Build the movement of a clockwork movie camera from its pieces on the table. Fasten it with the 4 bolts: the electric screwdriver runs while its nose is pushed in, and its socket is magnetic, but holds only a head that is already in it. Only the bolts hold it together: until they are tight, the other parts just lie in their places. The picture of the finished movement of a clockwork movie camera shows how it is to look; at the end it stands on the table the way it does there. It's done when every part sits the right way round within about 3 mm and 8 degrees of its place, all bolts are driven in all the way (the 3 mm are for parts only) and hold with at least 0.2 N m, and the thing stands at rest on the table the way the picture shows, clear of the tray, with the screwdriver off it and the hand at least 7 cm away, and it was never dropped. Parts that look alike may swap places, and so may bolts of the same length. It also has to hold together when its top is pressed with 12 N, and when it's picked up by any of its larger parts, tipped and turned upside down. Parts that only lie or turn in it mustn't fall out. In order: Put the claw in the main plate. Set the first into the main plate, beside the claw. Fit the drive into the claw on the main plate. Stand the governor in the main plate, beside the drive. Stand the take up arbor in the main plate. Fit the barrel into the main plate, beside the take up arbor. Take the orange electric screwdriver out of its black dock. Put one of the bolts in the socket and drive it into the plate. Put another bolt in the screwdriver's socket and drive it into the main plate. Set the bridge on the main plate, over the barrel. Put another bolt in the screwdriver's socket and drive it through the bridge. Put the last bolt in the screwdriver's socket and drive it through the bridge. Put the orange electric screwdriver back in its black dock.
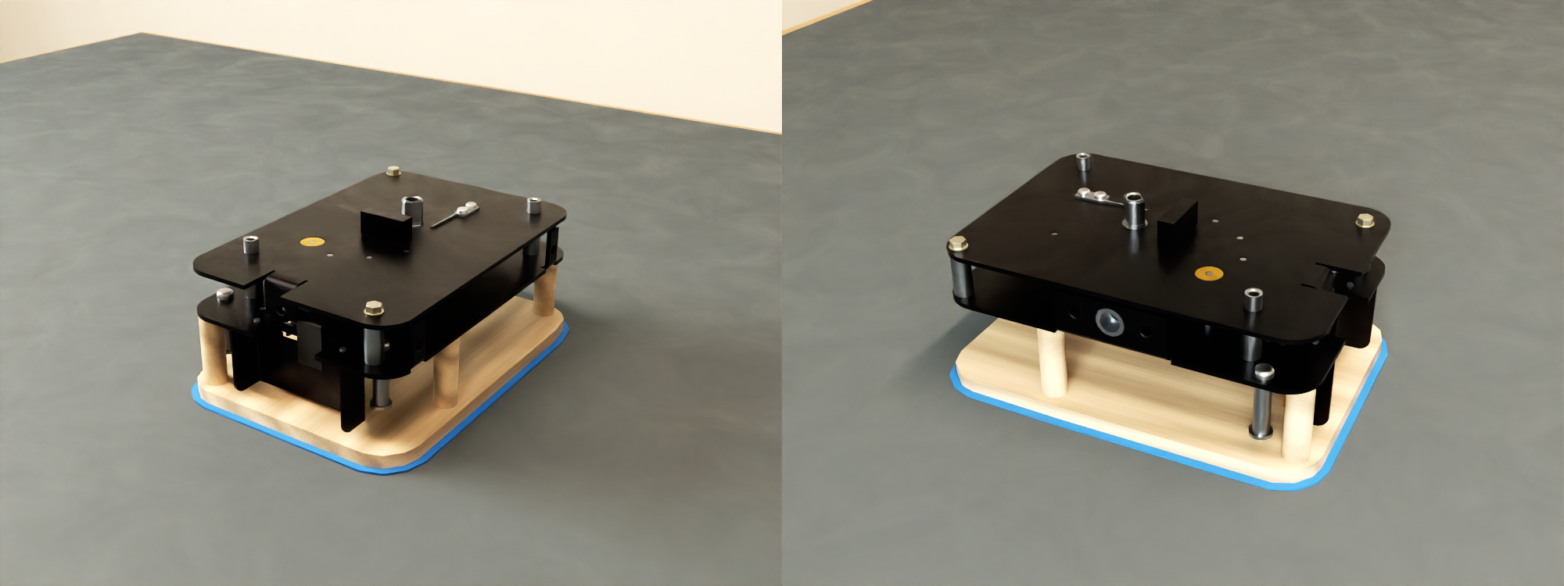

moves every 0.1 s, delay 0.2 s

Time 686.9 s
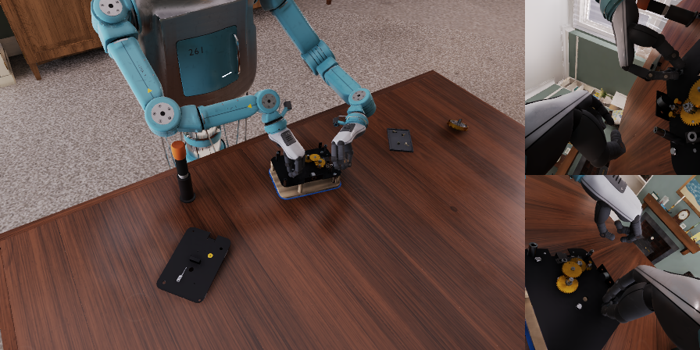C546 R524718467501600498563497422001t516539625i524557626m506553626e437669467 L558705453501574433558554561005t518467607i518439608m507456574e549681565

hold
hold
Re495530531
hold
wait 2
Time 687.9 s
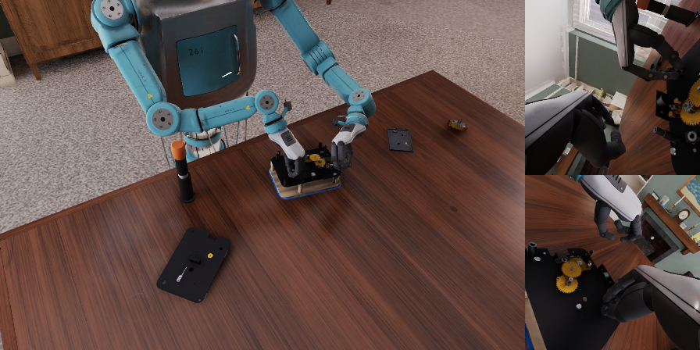C546 R524718467501600498563498422000t516539625i524557626m506552626e435677475 L558705453501574433558554561005t518467607i518439608m507456574e549681565

hold
hold
hold
Ri499496498
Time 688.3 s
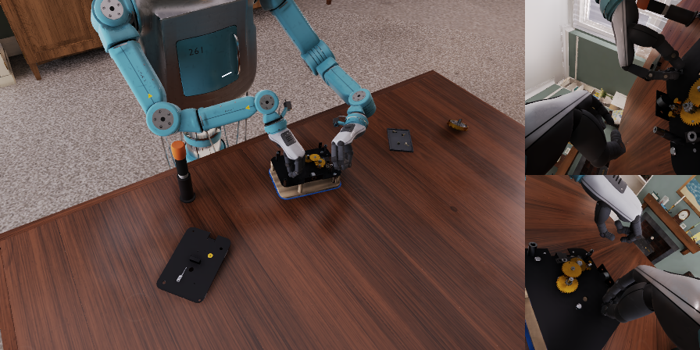C546 R524718467501600498563497422000t516539625i524557626m506552626e435677475 L558705453501574433558554561005t518467607i518439608m507456574e549681565

hold
hold
hold
hold
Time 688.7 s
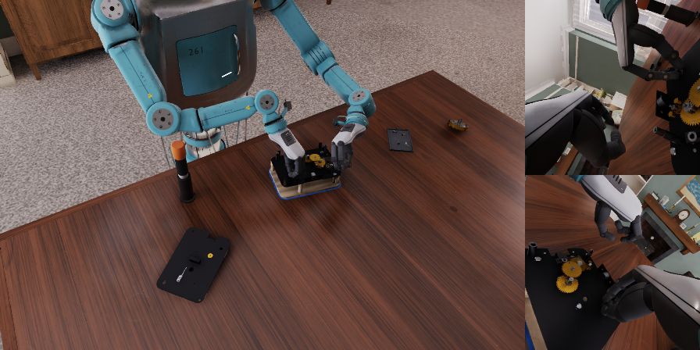C546 R524718467501600498563498422000t516539625i524557625m506552626e435677475 L558705453501574433558554561005t518467607i518439608m507456574e549681565

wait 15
Rt500504499i500497500m500498499
Rt500501500i500499500m500499500
Rt500499500i500501500m500501500
Rt500499500m500502500
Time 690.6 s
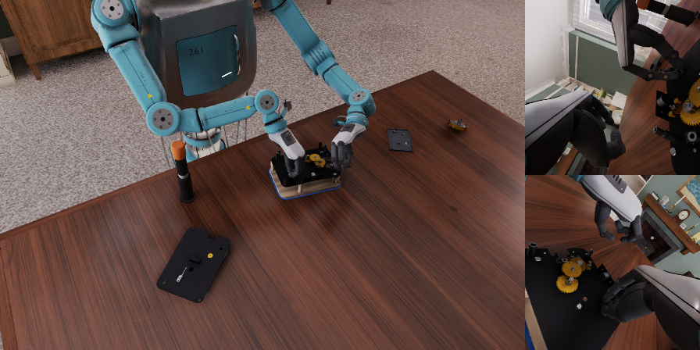C546 R524718467501600498563497422001t516539625i524557626m506553626e435677475 L558705453501574433558554561005t518467607i518439608m507456574e549681565

Rt500498500i500502500m500502500
Rt500498500i500503500m500503500
Rt500494500i500507500m500509500
Rt499494499i499507499m500510499
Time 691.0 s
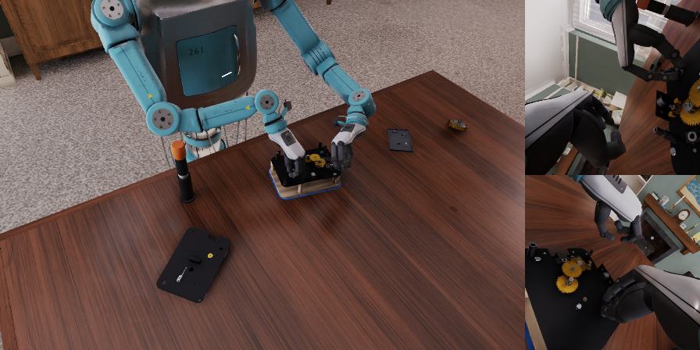C546 R524718467501600498563497422005t516537625i524560626m506555626e435677475 L558705453501574433558554561005t518467607i518439608m507456574e549681565

Ri500504500m500507500
Ri500499500m500502500
hold
hold
